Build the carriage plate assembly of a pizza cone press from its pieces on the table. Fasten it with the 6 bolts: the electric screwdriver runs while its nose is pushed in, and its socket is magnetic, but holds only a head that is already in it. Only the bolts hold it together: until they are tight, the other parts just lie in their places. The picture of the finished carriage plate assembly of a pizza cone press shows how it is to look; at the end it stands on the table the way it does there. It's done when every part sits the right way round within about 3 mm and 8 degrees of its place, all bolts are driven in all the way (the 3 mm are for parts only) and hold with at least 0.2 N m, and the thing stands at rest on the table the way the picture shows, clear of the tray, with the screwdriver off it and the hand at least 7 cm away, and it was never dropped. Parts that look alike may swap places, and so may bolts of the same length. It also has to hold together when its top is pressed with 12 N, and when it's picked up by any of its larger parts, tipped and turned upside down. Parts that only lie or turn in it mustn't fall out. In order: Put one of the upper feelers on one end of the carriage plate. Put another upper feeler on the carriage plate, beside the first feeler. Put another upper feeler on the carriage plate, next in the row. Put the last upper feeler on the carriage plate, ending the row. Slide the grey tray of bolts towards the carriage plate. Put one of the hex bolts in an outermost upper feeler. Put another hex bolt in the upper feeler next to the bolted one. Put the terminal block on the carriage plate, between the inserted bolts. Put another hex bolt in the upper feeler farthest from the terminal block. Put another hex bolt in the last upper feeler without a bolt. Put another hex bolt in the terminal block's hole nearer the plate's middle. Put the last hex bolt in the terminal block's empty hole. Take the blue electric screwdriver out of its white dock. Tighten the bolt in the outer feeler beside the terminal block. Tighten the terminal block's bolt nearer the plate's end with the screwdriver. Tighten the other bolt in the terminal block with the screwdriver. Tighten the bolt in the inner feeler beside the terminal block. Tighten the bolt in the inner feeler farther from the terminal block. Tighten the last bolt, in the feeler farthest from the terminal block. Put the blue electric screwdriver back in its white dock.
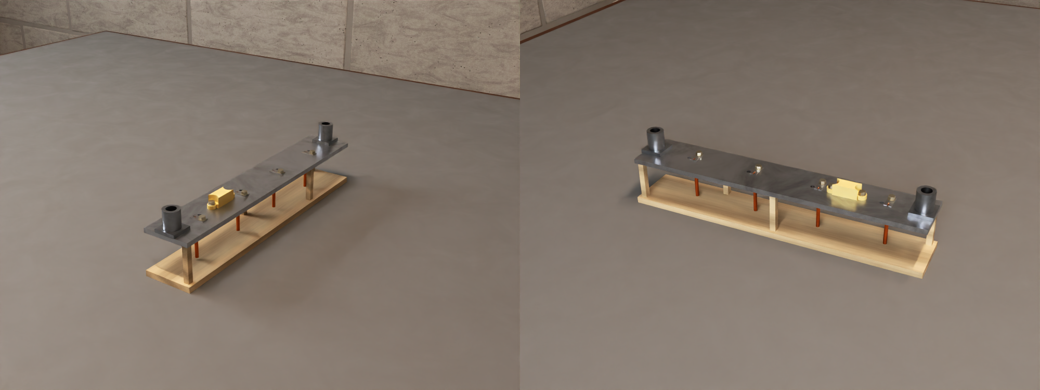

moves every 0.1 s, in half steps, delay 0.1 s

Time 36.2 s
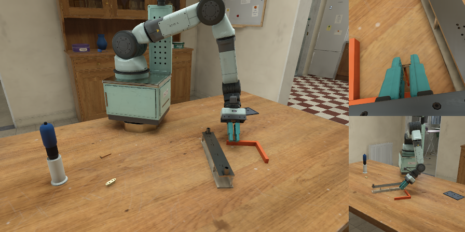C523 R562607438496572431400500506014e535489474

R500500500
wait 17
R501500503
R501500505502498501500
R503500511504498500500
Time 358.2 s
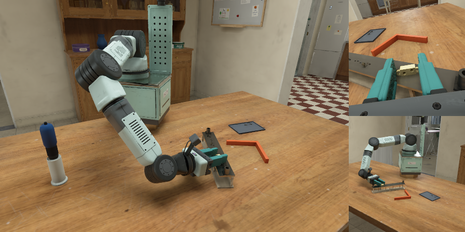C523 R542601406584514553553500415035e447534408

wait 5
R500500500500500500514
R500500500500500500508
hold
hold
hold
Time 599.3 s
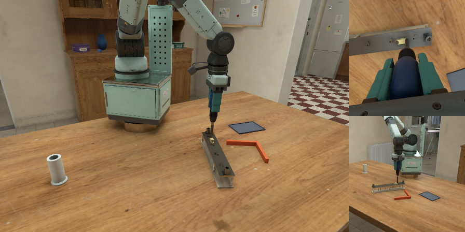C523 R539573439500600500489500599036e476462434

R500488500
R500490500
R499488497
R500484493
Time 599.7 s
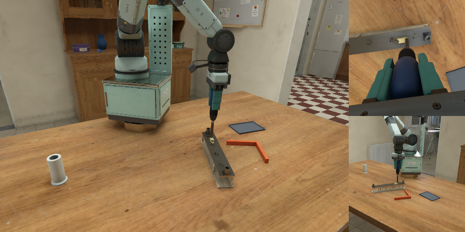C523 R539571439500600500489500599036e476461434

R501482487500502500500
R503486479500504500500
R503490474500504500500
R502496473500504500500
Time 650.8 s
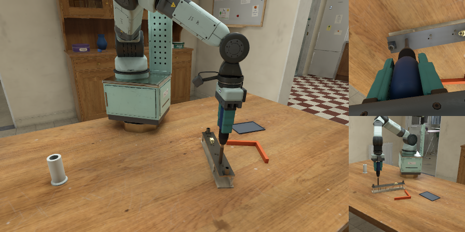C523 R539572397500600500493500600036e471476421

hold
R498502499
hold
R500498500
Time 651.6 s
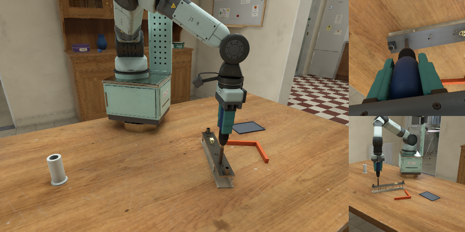C523 R539573397500600501493499600036e471477421

hold
R500506500
hold
hold
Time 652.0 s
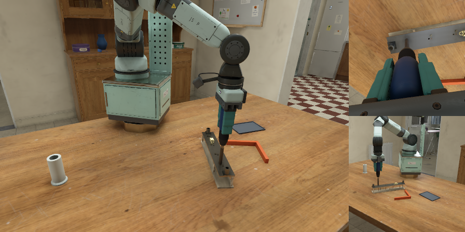C523 R539573397500600500493499600036e471477421

R500506500
hold
hold
hold
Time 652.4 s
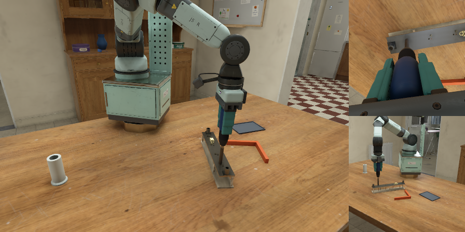C523 R539573397500600501493499600036e471477421

hold
R500506500
hold
hold
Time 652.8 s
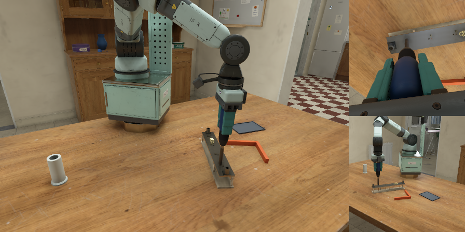C523 R539574397500600501493499600036e471477421

R500506500
hold
hold
R500506500
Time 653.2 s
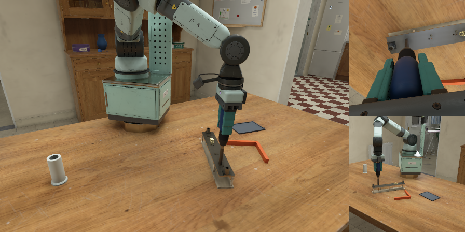C523 R539574397500600501493499600036e471477421

hold
hold
hold
R500506500
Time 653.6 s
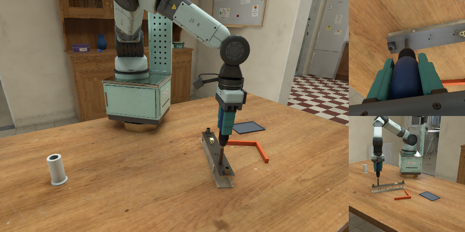C523 R539574397500600501493499600036e471477421

hold
hold
R500506500
hold
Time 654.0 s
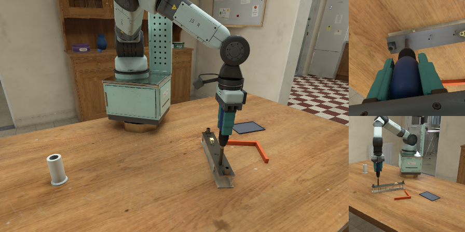C523 R539574397500600501493499600036e471477421

hold
R500506500
hold
hold
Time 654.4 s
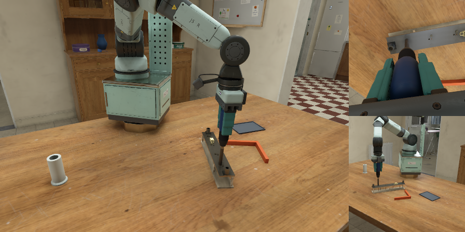C523 R539574397500600501493499600036e471477421

R500506500
hold
hold
R500506500
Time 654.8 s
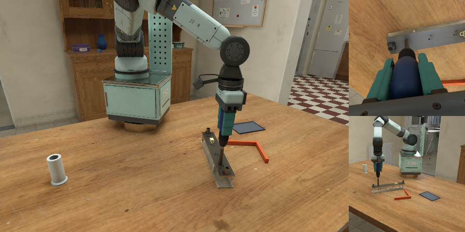C523 R539574397500600501493499600036e472477421

hold
hold
hold
R499506502
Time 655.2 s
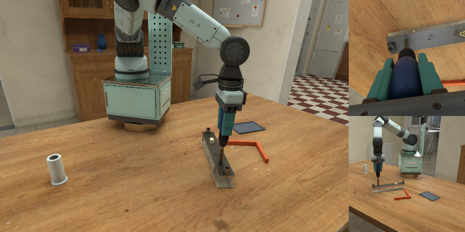C523 R539574397500600501493499600036e472478421

hold
hold
hold
hold
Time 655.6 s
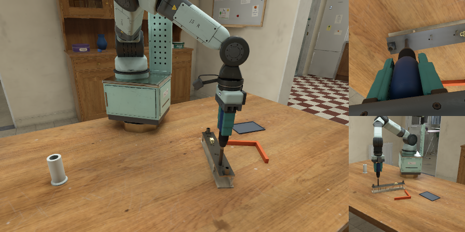C523 R539574397500600500493500600036e472477421

hold
hold
hold
hold
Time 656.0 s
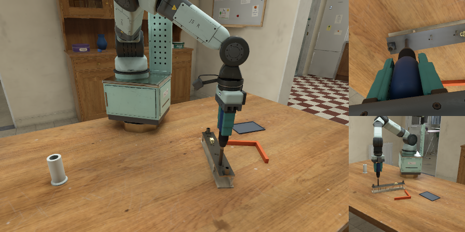C523 R539574397500600500493500600036e471477421

hold
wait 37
R500502500500498500500
R500498500500494500500
R500496500500492500500
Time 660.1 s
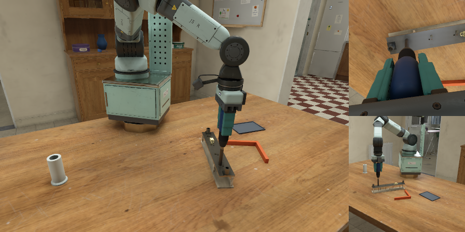C523 R539574397500600500492500600036e471477421

R500494500
R500492500
R500488500
R500484500
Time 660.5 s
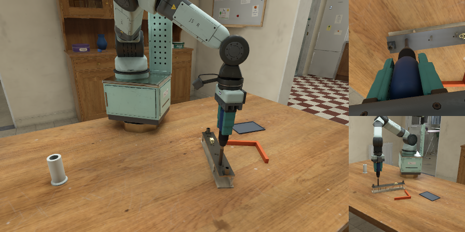C523 R539573397500600500489500599036e471477421

R497480501
R486472497500504500500e482488503
R472464493500508500500
R453462489500512500500
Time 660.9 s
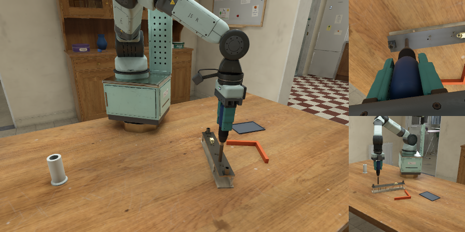C523 R537569397500600500491500600036e467474422

R438464488500516500500
R421468485500520500500
R408468484500524500500
R401472485500524500500
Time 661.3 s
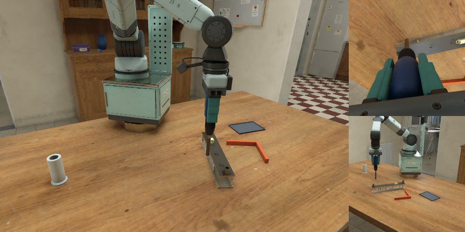C523 R523562394500600500504500600036e455465427

R399476484500524500500e430470526
R398482485502524501500
R397484487502526501500
R396486489500526500500
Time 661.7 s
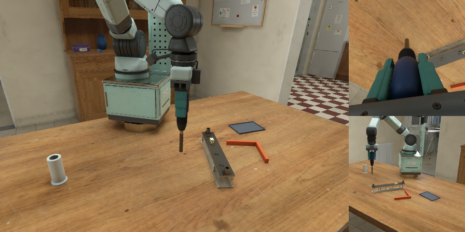C523 R501557391500600500522500598036e441459433

R396488489500526500500
R399490491500524500500
R397490491499526502500e450484536
R397492494499526502500
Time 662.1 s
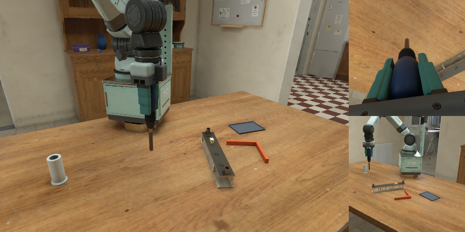C523 R479555389501600500540500592036e430455442

R395492495500526500500
R397494499500524500500
R398496501500526500500
R396498500500526500500
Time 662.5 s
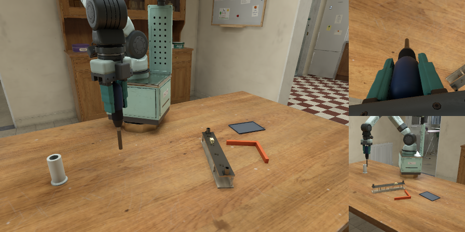C523 R457554388500600500556500583036e421452450

R397500503502526501500
R399500504501526503500e464502527
R396502505499526502500
R395506507500526500500
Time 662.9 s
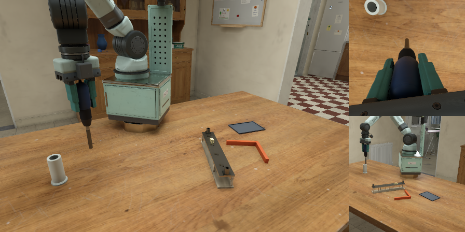C523 R435554389500600500571500570036e413452456

R395512507500526500500
R412524505500522500500
R428538505500518500500
R454552504499512502500
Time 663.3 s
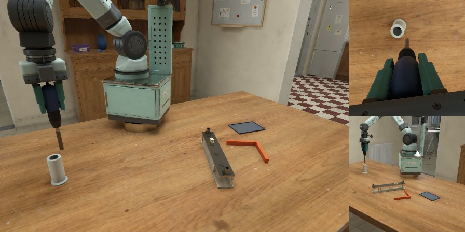C523 R415559390500600500583500556036e406455458

R483560502
R500556500
R502548501
R503534499500500500500
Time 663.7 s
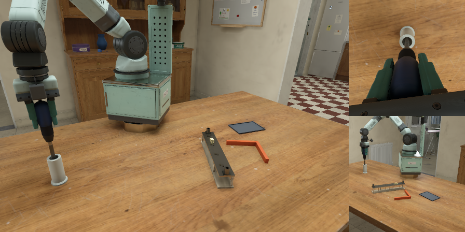C523 R411571391499600500585501553036e404460453

R502524501e490518490
R500512500
hold
hold
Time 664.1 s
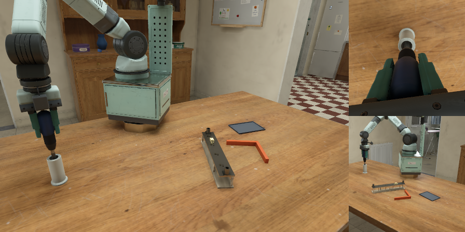C523 R411576391499600500585501553036e402463452

hold
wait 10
R500502500
R500506500
R502512501
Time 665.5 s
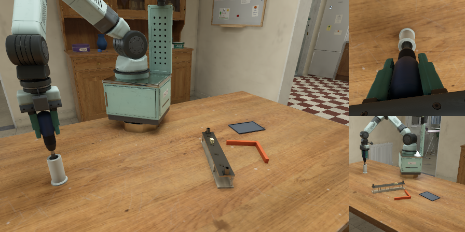C523 R411576391499600500585501553036e402463451

R502516501
R500516500
R498516499
R499514497
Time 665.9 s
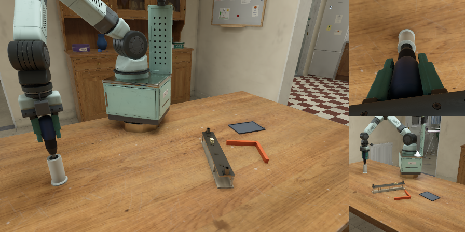C523 R411580391500600500585501553036e402465450

R501514498
R500512500
R501510503
R502508501
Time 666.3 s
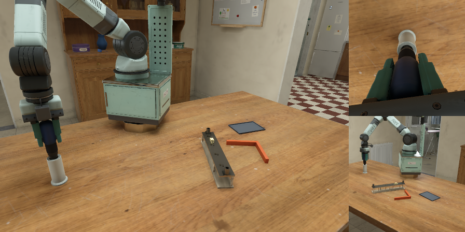C523 R411583391499600500585501553036e401466448

R500508500
R500506500
R500504500
R500504500
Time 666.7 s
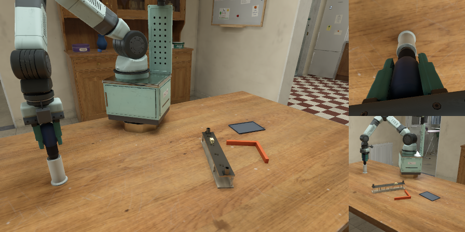C523 R411585391499600500585501553036e401467447

hold
R502502501
hold
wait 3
R502502501501500498522
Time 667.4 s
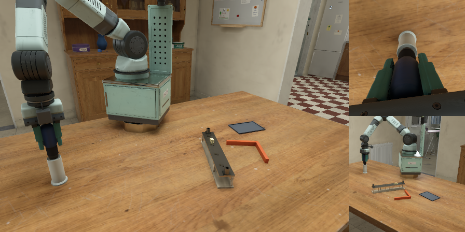C523 R411585391499600499585501553036e401467447

hold
hold
hold
hold
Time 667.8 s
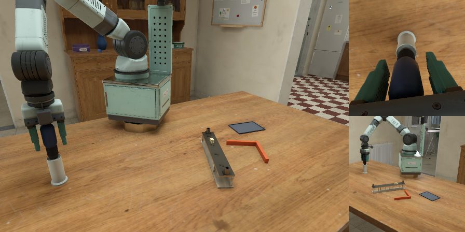C523 R411585391500600500585500553058e401468447

R500494500
R500484500
R500472500
R500464500
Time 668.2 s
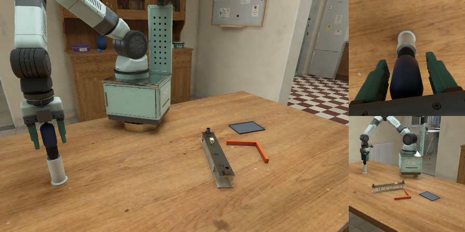C523 R411582391500600500585500553058e402466448

R500452500
R498442499
R498442499
R500448500
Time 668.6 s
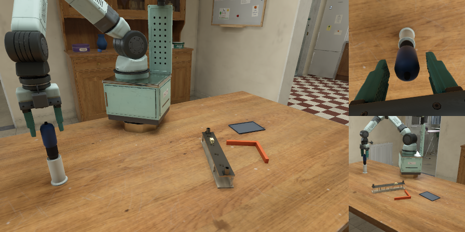C523 R411571391500600500585501553058e404460454

R500454500
R500462500
R499476502
R500484500
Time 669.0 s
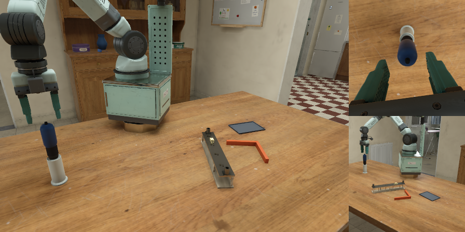C523 R411563391500600500585500553058e405456457

R501490498
hold
R500500500
hold
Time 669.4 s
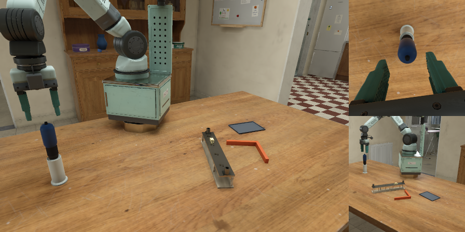C523 R411561391500600500585500553058e406456458

hold
hold
hold
hold
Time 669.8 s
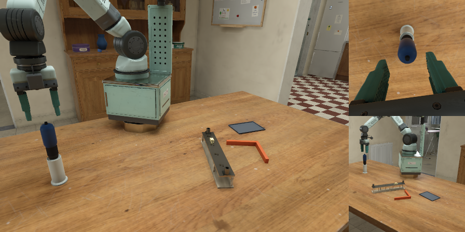C523 R411562391500600500585500553058e406456458

hold
hold
hold
hold
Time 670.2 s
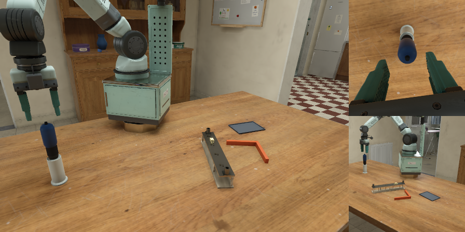C523 R411562391500600500585500553058e406456458

done
